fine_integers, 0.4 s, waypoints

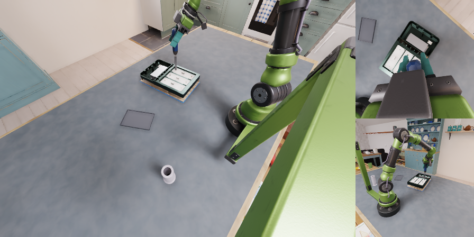R 484 -28 217, 35 41 -84, 79 -61 3, 31. Camera 27 448 533, 36 -41 -84, -75 -67 0
48403,-2778,21682,-25288,-12535,-7631,3142

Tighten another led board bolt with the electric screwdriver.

48358,-2769,22759,-25247,-12524,-7696,0
